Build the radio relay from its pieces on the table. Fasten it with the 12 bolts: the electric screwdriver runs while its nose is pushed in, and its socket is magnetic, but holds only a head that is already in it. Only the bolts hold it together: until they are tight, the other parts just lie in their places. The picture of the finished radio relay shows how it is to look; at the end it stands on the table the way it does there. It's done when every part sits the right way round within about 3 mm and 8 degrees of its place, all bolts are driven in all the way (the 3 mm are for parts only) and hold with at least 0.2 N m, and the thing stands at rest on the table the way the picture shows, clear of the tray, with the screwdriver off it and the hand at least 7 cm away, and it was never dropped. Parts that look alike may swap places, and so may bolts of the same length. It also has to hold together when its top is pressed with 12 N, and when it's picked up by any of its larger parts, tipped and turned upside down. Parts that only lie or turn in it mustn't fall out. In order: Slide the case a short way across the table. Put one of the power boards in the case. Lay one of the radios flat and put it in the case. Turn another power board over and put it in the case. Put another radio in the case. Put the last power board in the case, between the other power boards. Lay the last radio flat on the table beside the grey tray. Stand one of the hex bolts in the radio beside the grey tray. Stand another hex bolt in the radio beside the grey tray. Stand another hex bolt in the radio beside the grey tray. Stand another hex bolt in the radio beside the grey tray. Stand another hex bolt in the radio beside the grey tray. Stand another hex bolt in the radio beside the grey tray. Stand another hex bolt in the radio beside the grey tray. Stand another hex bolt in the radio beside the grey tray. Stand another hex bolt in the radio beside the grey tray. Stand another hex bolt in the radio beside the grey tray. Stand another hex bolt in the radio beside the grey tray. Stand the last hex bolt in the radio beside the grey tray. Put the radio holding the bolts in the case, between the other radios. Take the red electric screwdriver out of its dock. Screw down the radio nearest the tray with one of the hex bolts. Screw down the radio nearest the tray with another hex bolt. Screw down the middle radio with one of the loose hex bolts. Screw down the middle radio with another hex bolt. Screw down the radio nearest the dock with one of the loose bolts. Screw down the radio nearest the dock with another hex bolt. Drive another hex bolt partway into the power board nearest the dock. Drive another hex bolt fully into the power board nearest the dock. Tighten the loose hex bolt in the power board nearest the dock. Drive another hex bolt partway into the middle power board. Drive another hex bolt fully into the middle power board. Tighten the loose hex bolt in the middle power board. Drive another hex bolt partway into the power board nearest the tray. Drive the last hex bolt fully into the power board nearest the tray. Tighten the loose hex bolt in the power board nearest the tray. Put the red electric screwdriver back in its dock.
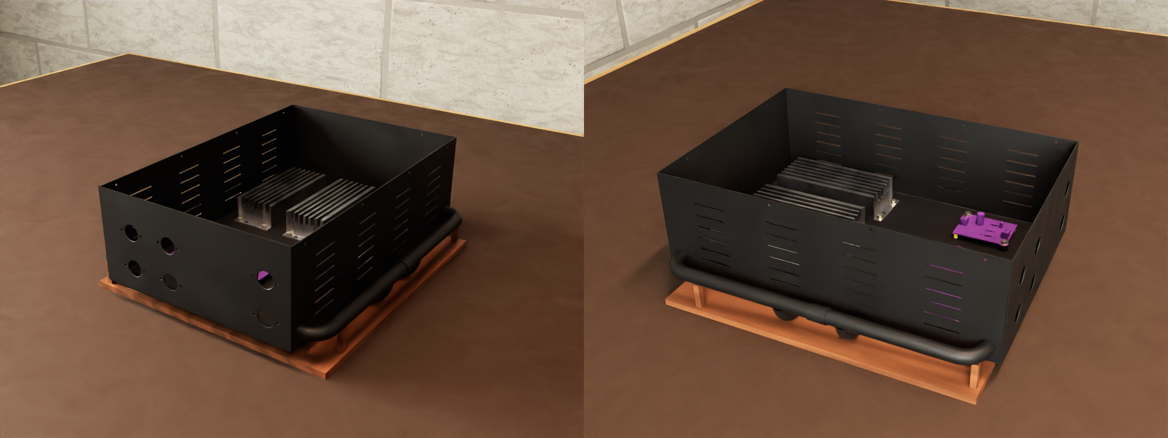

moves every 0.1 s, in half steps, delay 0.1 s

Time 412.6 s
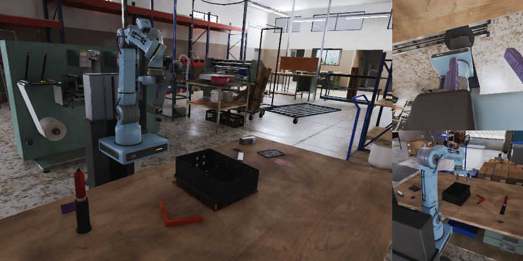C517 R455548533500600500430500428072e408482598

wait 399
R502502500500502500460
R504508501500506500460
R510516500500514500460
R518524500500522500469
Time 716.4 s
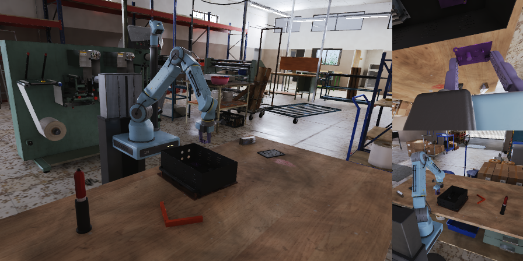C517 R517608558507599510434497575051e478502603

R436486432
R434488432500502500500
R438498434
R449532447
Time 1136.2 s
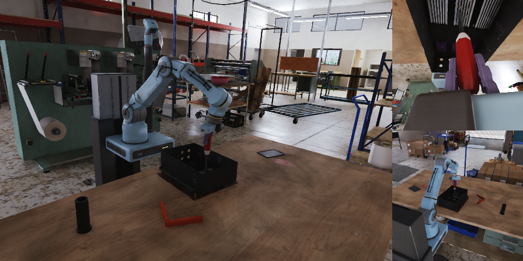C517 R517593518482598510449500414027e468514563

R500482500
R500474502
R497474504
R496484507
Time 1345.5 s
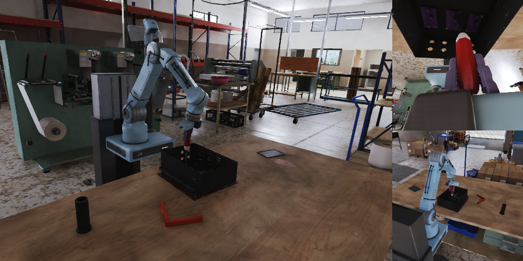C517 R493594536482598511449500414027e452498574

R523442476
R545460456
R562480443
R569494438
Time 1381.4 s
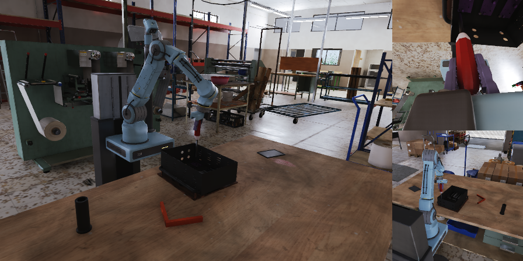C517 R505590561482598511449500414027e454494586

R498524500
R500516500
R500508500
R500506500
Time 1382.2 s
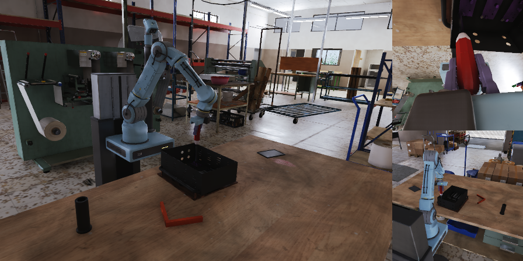C517 R505596561482598511449500414027e457496585

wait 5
R500500500
hold
R500502500
hold
R500502500
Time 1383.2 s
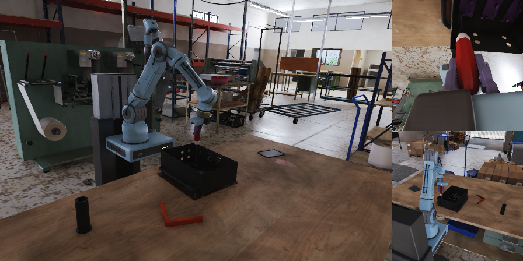C517 R505597561482598511449500414027e457496584

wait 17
R500502500
R500504500
R500508500
R500510500
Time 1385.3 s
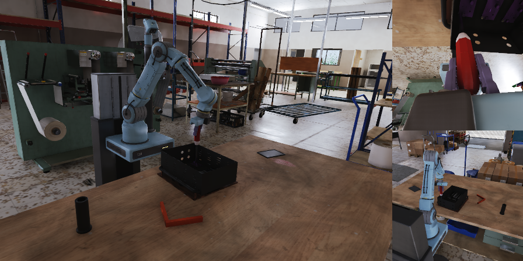C517 R505597561482598511449500414027e457497584

R500510502
hold
hold
R500506500
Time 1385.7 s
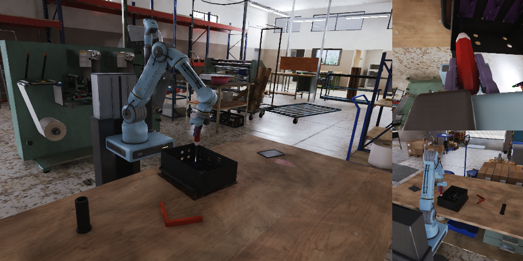C517 R505598561482598510449500414027e457497584

R500508500
hold
hold
hold
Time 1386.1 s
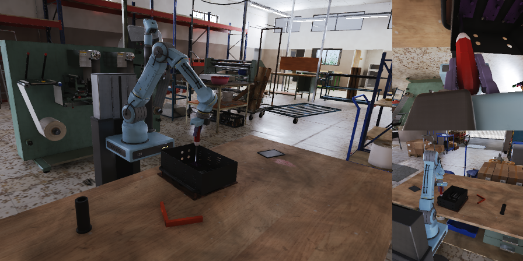C517 R505598561482598510449500414027e458497584

hold
R500508500
hold
hold
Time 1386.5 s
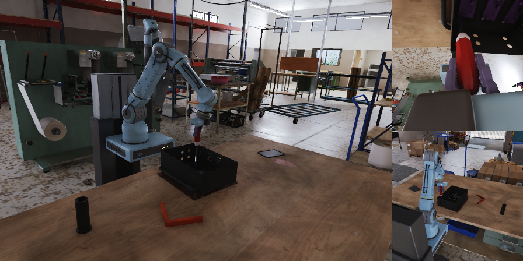C517 R505598561482598510449500414027e458497584

hold
hold
hold
hold
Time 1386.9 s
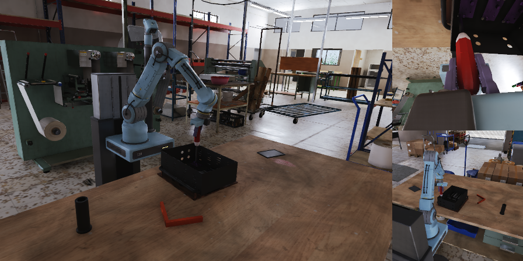C517 R505598561482598510449500414027e458497584

hold
hold
R500508500
hold
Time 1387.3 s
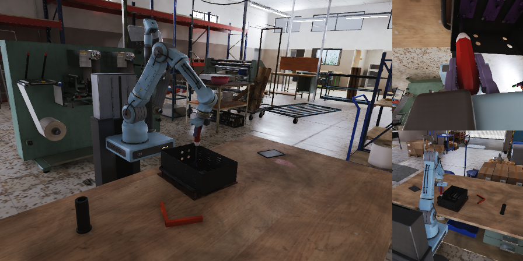C517 R505598561482598510449500414027e458497584

hold
hold
hold
hold
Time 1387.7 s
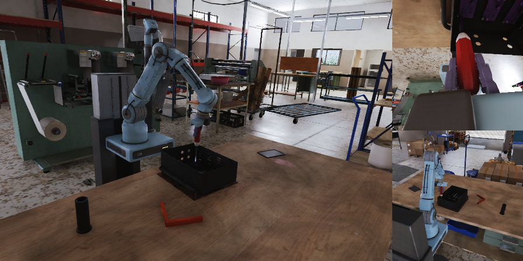C517 R505598561482598510449500414027e458497584

hold
hold
hold
hold
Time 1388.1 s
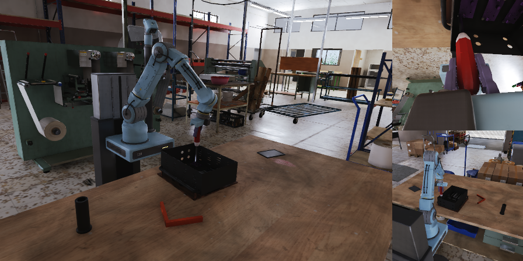C517 R505598561482598510450500413027e458497584

hold
hold
R500508500
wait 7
R500504500
R500502500
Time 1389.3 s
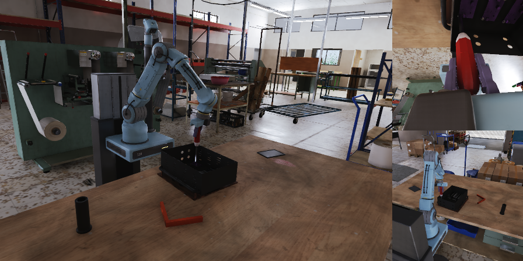C517 R505599561482598510449500414027e458497584

R500500500
R498498500
R498498500
hold
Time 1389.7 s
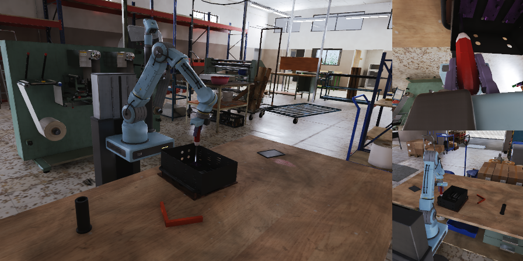C517 R505598561482598511449500414027e457497584

hold
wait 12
R500498500
R500488500
R500476490
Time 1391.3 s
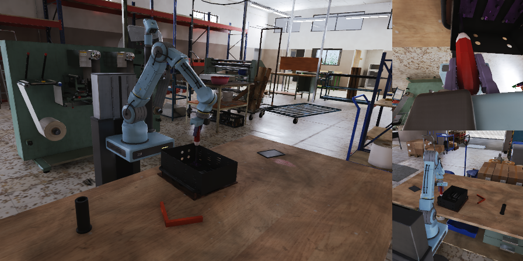C517 R505598561482598511449500414027e457497584

R502470470
R504480448
R505490436
R503502444
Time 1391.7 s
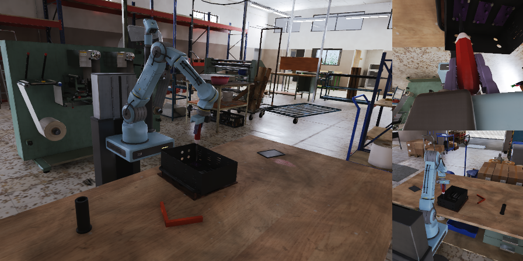C517 R506593553482598511449500414027e456497583

R501514464
R501520486
R501518496
R500516500
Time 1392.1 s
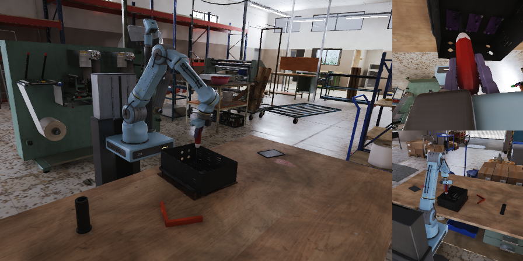C517 R506596546482598511449500414027e458500578

R500514502
R502512502
R502510500
R500508500
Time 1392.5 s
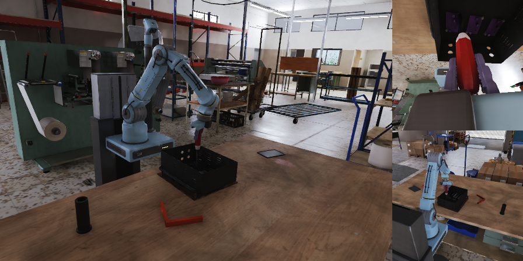C517 R506598546482598510449500414027e460501577

hold
hold
hold
R500508500
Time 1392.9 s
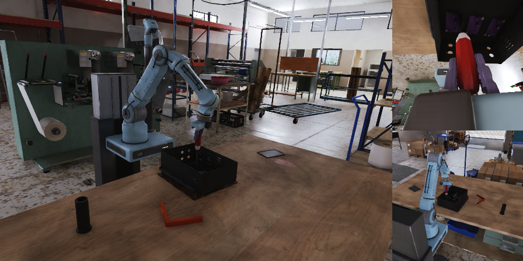C517 R506598546482598510449500414027e460501577

hold
hold
hold
hold
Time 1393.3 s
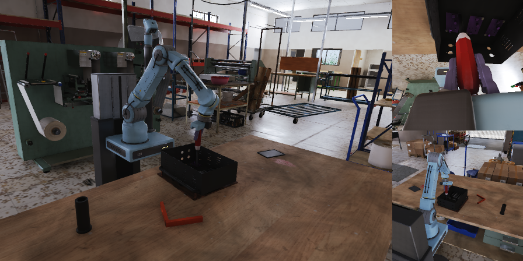C517 R506598546482598511449500414027e460501577

hold
hold
R500508502
hold
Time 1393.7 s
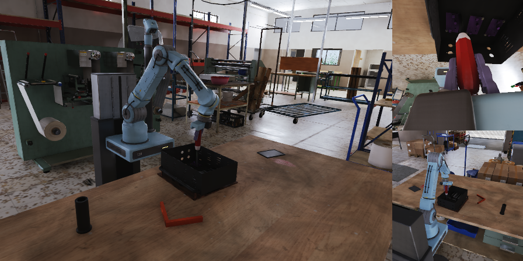C517 R506598546482598511449500414027e460501577

hold
R500506500
hold
hold
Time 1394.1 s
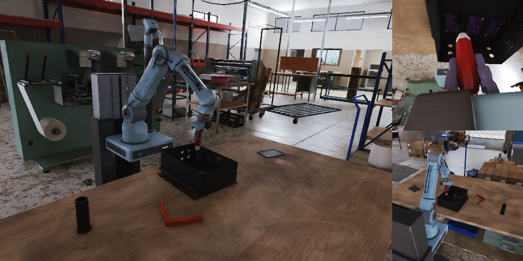C517 R506598546482598510449500414027e460501577

hold
hold
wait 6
R500504500
R500500500
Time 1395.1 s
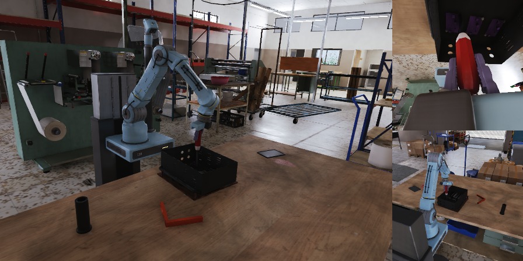C517 R506599546482598510449500414027e460501577

R500498500
R500498500
hold
hold
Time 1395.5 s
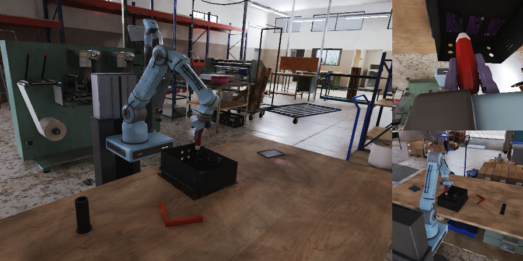C517 R506598546482598511449500414027e459501577

hold
hold
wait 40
R500498500
R500490500
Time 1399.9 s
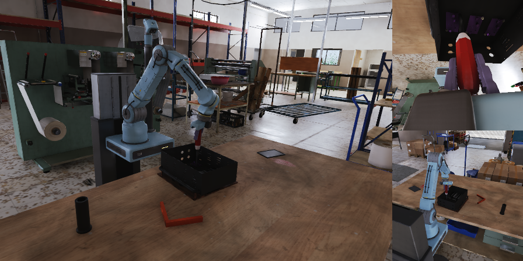C517 R506598546482598511449500414027e459501577

R500474502
R500448502
R500428500
R500412498
